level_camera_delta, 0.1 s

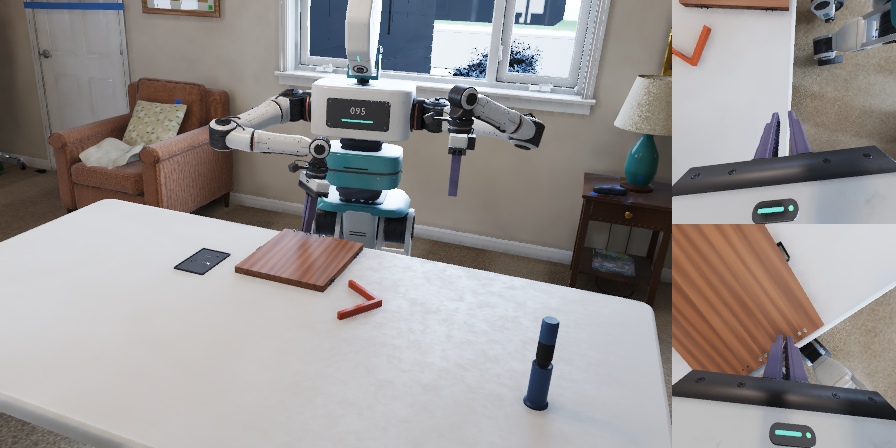R -71 723 1758, -15 99 -8, -43 1 90, 6. L 342 532 1600, 0 100 0, 21 0 98, 16. Base. Camera 767, 1 37 93, 100 -3 0

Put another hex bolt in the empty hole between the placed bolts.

R501504502501500500494 L500500500 B500500500
